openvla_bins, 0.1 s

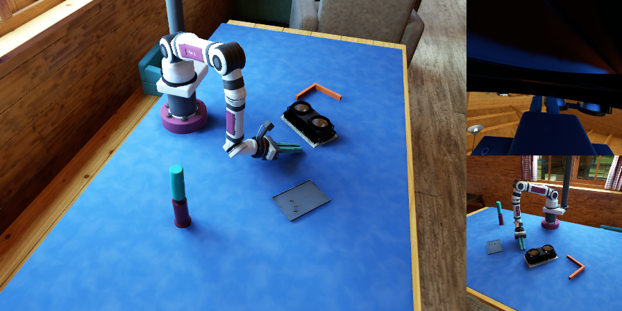R 216 -25 1156, 87 1 50, -38 -64 67, 6. Camera 814, 0 -71 -71

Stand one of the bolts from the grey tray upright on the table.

128 128 128 128 128 128 68
